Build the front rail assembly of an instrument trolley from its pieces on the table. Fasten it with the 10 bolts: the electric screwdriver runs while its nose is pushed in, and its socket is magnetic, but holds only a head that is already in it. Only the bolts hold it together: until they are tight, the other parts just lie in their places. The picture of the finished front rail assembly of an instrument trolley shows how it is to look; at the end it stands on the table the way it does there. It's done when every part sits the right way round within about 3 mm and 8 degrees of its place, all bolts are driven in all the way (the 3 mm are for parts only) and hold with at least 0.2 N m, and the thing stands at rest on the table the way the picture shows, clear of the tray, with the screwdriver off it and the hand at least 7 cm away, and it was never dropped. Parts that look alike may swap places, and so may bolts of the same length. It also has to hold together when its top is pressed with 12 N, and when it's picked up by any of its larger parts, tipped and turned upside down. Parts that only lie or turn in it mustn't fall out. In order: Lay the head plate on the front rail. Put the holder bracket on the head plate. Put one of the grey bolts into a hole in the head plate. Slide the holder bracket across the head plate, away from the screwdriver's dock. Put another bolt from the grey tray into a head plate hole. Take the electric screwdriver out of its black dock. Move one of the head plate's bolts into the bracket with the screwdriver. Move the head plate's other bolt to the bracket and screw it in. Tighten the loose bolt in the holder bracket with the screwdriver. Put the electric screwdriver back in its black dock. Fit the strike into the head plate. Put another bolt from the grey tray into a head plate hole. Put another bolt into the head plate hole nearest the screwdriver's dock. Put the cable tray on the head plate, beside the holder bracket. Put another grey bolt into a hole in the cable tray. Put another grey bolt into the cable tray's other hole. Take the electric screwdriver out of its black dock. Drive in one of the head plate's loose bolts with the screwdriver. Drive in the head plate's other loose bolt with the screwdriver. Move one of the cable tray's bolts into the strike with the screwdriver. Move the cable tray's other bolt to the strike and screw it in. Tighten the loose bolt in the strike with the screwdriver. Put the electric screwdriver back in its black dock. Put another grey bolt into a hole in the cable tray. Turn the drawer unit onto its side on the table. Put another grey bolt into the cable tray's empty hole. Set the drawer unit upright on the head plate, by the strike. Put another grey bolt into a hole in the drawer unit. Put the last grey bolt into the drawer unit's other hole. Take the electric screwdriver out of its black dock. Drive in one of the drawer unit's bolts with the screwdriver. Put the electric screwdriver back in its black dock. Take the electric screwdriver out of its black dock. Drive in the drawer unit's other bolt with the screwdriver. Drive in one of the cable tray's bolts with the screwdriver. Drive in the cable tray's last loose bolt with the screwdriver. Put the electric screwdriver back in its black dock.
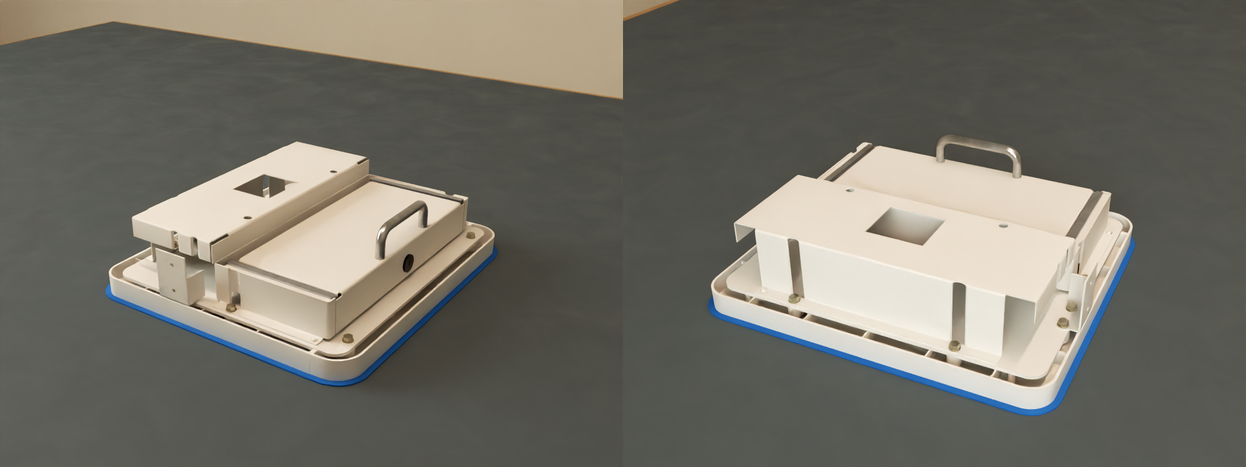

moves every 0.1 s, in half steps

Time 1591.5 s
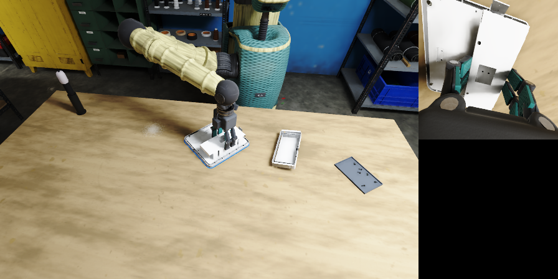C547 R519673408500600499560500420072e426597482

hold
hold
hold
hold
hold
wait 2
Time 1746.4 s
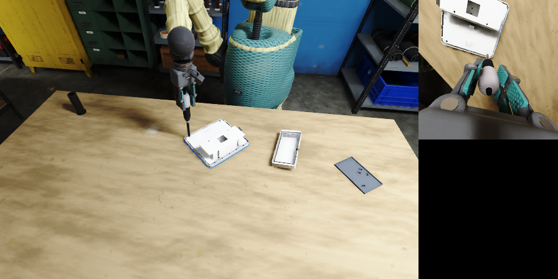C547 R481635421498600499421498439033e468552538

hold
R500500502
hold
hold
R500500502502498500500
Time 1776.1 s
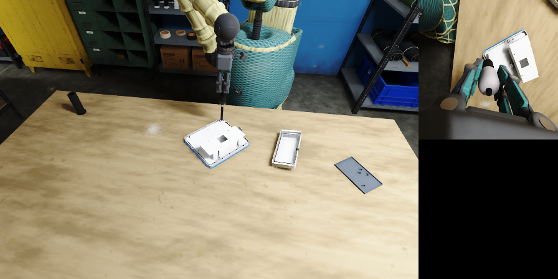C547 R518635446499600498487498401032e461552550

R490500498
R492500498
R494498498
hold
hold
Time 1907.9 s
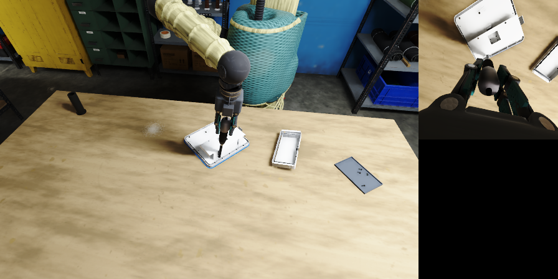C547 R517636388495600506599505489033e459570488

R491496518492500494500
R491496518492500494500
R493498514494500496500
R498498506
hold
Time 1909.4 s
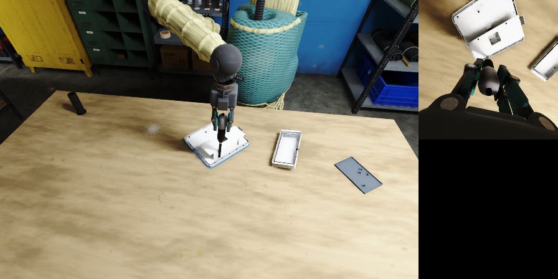C547 R516636392499600499599501489033e452569494

hold
hold
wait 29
R500496502
R502494502
R502492502
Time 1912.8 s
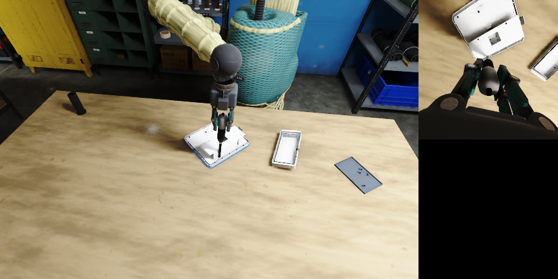C547 R516635392499600499599500489033e452569494

R502488500
R502488500
R500488502
R500486502
R500480500
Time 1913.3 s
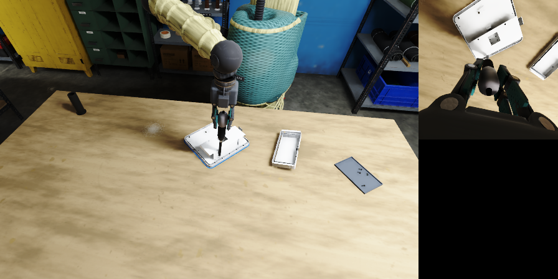C547 R516633392500600499599500489033e453568494

R502470498
R502452502500502500500e508488506
R499438512498508500500
R495430528494518500500
R492440542492526500500
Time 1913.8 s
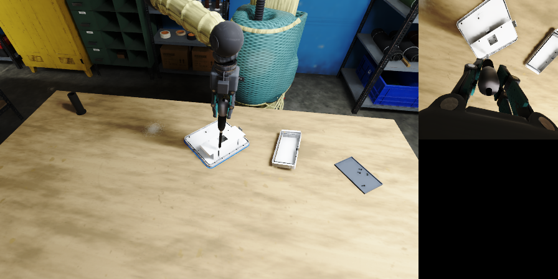C547 R515620394500600498598500482033e454562499

R491466554494532498500
R489490560498534496500e467476555
R485498563502534494500
R483498567504534492500
R483498569504534494500
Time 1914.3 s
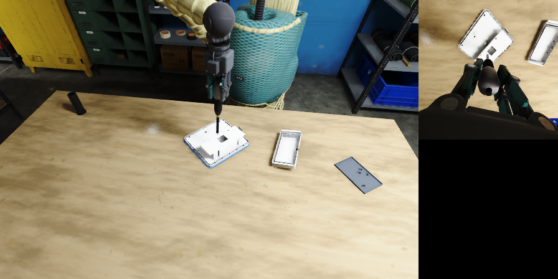C547 R512616411503600496588496453033e446555515

R481498567506534496500
R481498565506534498500
R481508561504534502500
R483530553502532504500
R488548543502528504500e489494531
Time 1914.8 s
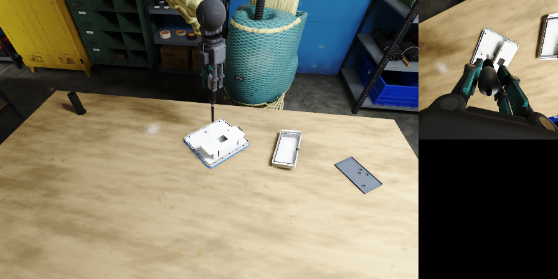C547 R507619428502600498568497427033e442549530

R491552532502520502500
R495546520502510502500
R500534510
R502520504500502500500
R500508500
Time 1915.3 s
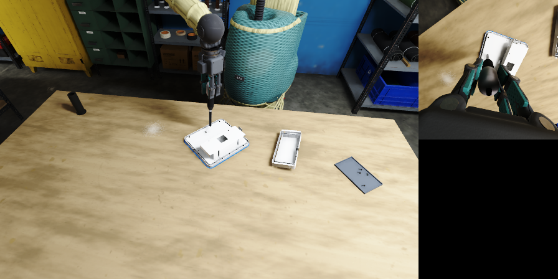C547 R506631433500600498561499421033e440549532

hold
hold
hold
hold
hold
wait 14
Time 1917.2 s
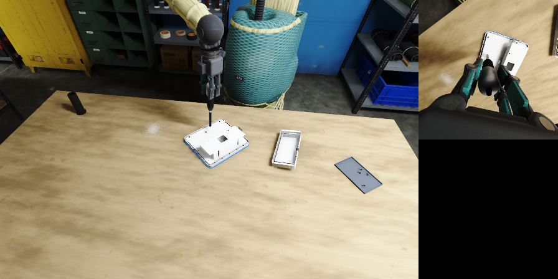C547 R505631432500600498561499420033e440550532

hold
hold
hold
hold
hold
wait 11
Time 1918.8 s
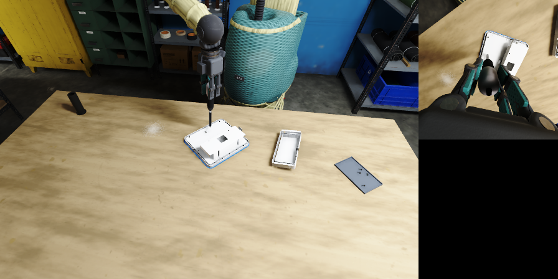C547 R505631432500600498561499420033e440550532

hold
hold
hold
hold
hold
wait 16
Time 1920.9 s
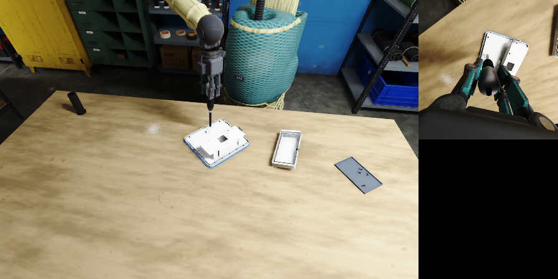C547 R505631432500600498561499420033e440550532

hold
hold
hold
hold
hold
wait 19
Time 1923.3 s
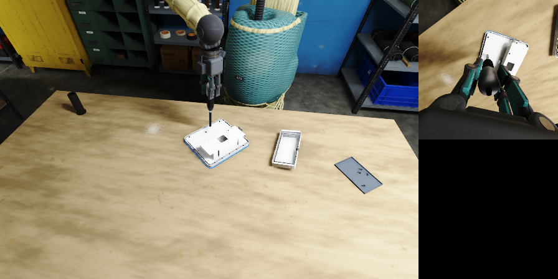C547 R505631432500600498561499420033e440550532

hold
hold
hold
hold
hold
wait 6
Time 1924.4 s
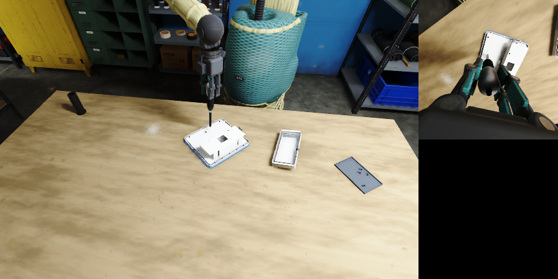C547 R505631432500600498561499420033e440550532

hold
hold
hold
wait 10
R502504502
R504512502
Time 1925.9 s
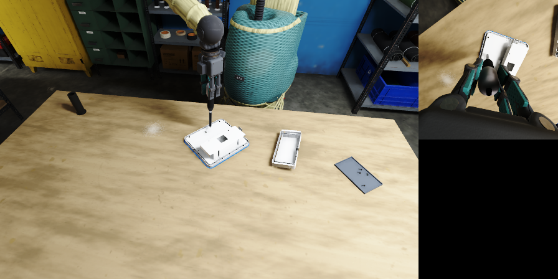C547 R506632433500600498560499420033e440550532

R504514500
R504510498
R502506500
R502502502
R502500502
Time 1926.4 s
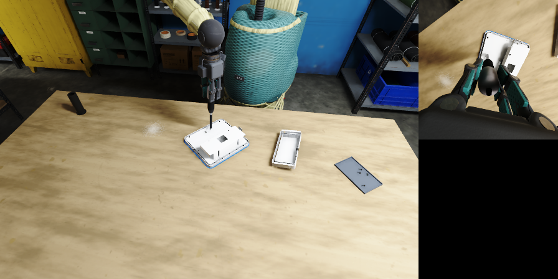C547 R506635433500600498561498420033e440550531

hold
R500498500
hold
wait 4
R502498500
hold
